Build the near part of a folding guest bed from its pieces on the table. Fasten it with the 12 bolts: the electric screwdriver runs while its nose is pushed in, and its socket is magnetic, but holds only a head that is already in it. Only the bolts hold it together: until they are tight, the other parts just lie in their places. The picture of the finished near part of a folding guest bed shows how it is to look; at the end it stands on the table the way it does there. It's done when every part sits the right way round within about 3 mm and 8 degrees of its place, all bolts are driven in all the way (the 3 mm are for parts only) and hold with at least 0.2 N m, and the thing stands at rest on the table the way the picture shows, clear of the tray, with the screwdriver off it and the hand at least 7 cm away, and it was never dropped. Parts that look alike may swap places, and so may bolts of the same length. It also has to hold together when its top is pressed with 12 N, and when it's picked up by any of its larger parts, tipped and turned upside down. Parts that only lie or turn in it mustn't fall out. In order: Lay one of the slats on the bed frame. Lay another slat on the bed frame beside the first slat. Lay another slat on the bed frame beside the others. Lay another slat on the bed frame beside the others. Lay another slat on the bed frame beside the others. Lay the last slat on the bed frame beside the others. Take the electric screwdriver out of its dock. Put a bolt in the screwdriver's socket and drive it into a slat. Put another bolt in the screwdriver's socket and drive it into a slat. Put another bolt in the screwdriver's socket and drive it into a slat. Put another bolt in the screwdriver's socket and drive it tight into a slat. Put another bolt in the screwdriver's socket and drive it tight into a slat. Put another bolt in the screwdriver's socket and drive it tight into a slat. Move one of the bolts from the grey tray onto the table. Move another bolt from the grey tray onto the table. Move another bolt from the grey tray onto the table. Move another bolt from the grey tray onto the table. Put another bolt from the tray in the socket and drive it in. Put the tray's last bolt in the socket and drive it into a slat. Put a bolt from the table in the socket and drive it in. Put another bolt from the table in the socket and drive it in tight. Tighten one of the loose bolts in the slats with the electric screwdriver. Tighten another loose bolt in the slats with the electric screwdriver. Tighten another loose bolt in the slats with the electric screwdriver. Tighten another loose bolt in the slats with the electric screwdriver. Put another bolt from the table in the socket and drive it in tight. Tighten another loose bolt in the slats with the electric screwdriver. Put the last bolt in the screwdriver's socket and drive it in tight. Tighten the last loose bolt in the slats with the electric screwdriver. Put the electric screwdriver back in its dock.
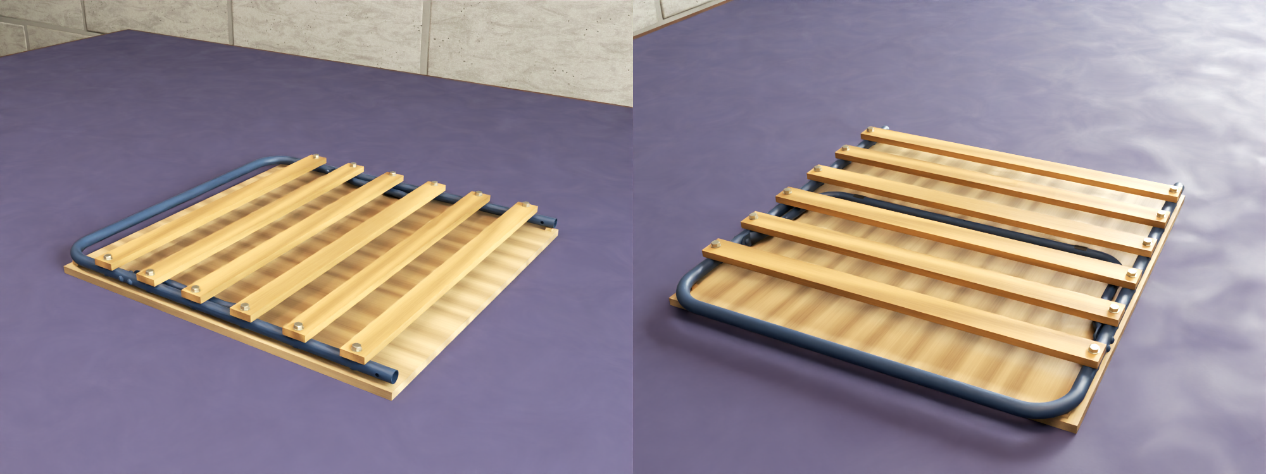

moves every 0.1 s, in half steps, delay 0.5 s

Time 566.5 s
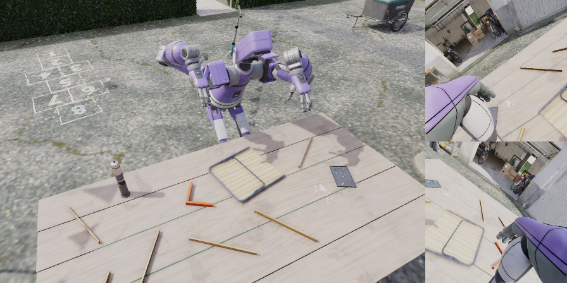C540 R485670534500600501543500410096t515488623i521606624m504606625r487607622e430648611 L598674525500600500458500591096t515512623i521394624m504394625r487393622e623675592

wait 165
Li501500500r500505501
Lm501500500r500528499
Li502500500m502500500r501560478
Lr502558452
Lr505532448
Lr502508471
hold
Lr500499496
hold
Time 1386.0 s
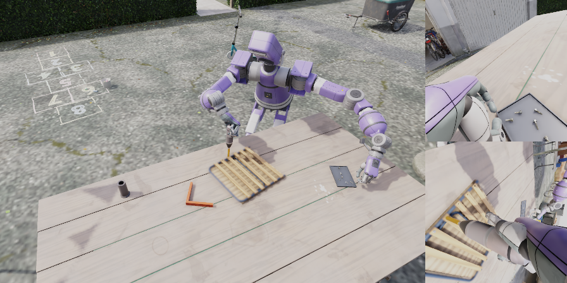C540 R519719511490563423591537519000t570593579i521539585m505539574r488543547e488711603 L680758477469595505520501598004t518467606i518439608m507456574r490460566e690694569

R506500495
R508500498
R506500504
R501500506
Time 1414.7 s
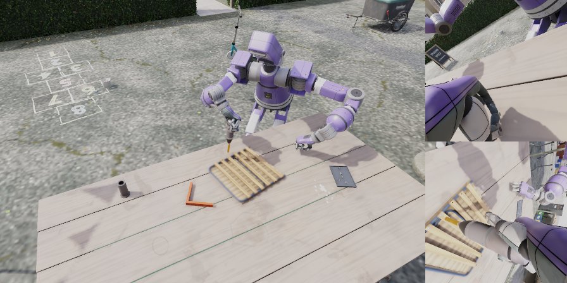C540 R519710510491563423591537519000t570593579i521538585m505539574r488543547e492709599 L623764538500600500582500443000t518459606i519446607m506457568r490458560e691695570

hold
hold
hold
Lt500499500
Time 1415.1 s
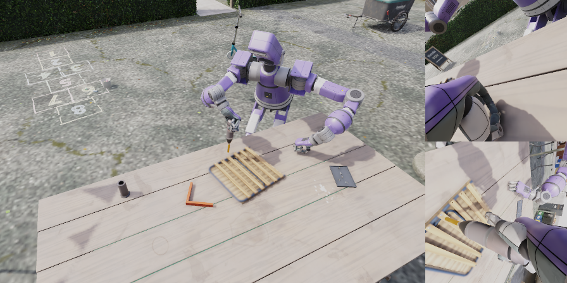C540 R519710510491563423591537519000t570593579i521538585m505539574r488543547e492709599 L623766538500600500582500443000t518459606i519446607m506457568r490458560e691695569

Lt500499500i500501500
Lt500501500i500499500
Lt500502500i500498500
Lt500503500i500497500
Lt500503500i499497500
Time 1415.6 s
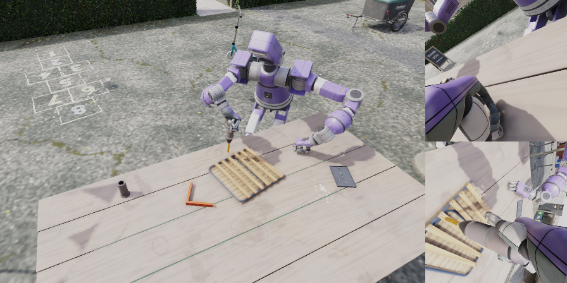C540 R518710510491563423591537519000t570593579i521538585m505539574r488543547e492709599 L623766538500600500582500443000t518459606i519446607m506457568r490458560e691695569

Lt500505500i499495500m500500502r500501502
Lr500501504
Lt500504501m500499503r500501504
Li500499501m500500502r500501503
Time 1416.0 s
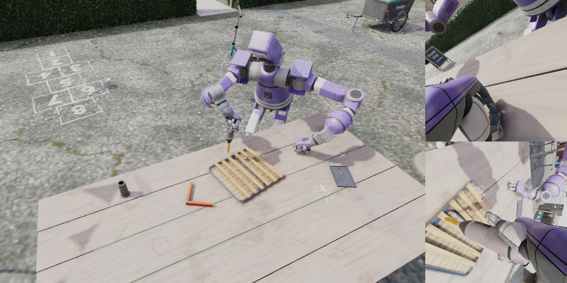C540 R519710510491563423591537519000t570593579i521538585m505539574r488543547e492709599 L623767538500600500582500443000t517461606i519444607m506456568r490458560e691695570

Lm500500502
Lm500500502r500500501
Lm500500502r500500501
L500494500m500500502
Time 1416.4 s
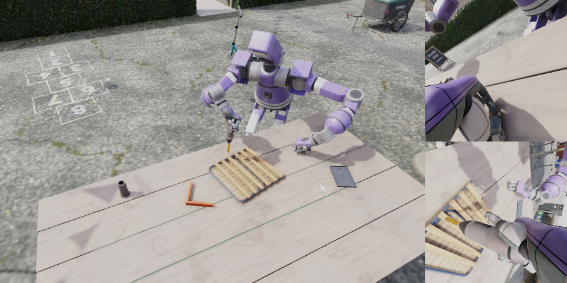C540 R519710510491563423591537519000t570593579i521538585m505539574r488543547e492709599 L623767538500600500582500443003t517466606i518440607m506456570r490459564e691695570

L497488499
L496484497
L495482494
L491478486
L488476484
L488478484
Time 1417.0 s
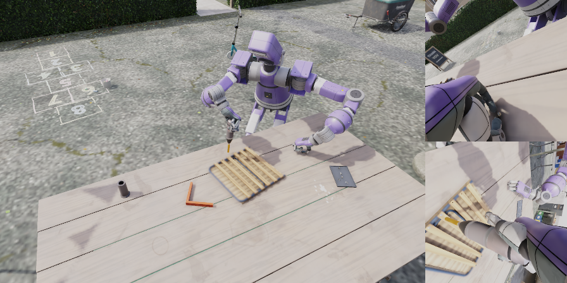C540 R519710510491563423591537519000t570593579i521538585m505539574r488543547e492709599 L623765538500600500582500443005t517468607i518439608m506457574r490460566e691695570

L491484486
L494492492
hold
hold
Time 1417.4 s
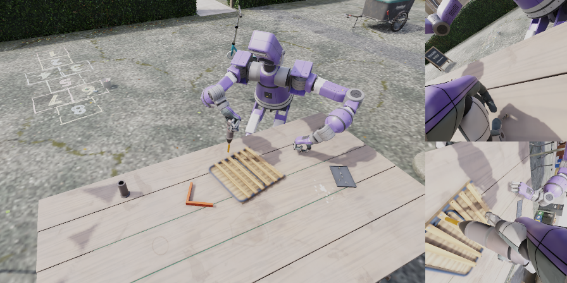C540 R519710510491563423591537519000t570593579i521538585m505539574r488543547e492709599 L621761536500600500582500443005t517468607i518439608m506457574r490460566e690695568

hold
hold
hold
hold
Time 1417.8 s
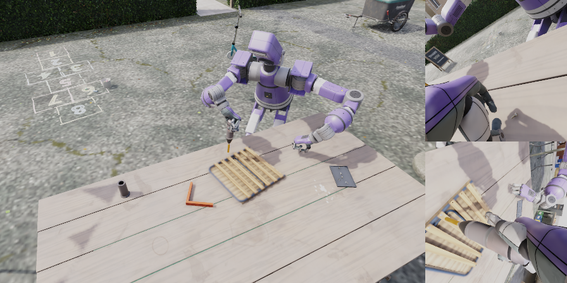C540 R519710510491563423591537519000t570593579i521538585m505539574r488543547e492709599 L620759534500600500582500443005t517468607i518439608m506457574r490460566e688695567

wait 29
L500496500500502500500
L498480492500506496500
L494458483497512493500
L490446469495522489500
L489444459492534484500e454488449
L493452448489546481500
L499462443486552480500
L506474446487556482500
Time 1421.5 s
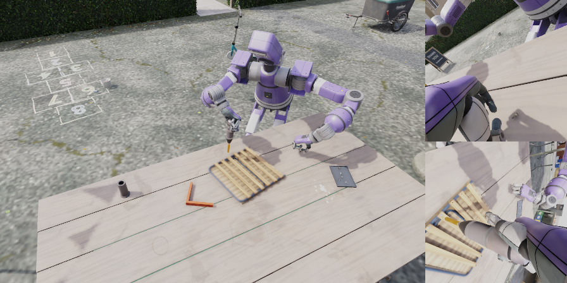C540 R519710510491563423591537519000t570593579i521538585m505539574r488543547e492709599 L619756533502600500580499440005t517468607i518439608m506457574r490460566e687694565

L514484449488560484500
L523492451490562487500
L530496455490562489500
L534498460493562490500
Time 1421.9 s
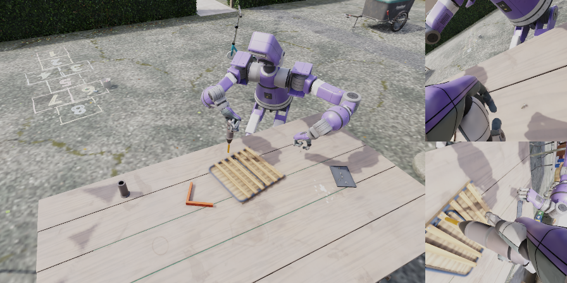C540 R518710510490563423591537519000t570593579i521538585m505539574r488543547e491710599 L618745523511599491561486422005t517467607i518439608m506457574r490460566e676692554

L538502464496562491500e488486494
L544506468498564492500e496478500
Re501498502 L548506471499564489500e501472502
L550510474501562488500
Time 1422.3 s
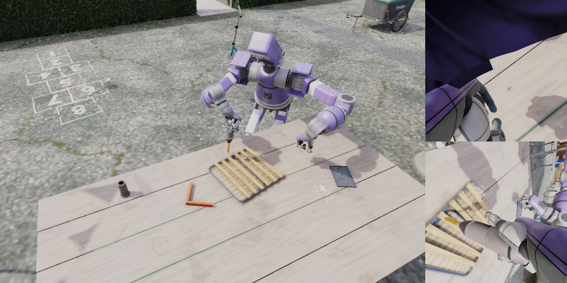C540 R518710510490563423591537519000t570593579i521538585m505539574r488543547e491710599 L622742512514596477521475405005t517468607i518439608m506457574r490460566e668691548

L551512476501560488500
L552510475503562488500
L554514479502562486500
L554514483501562484500
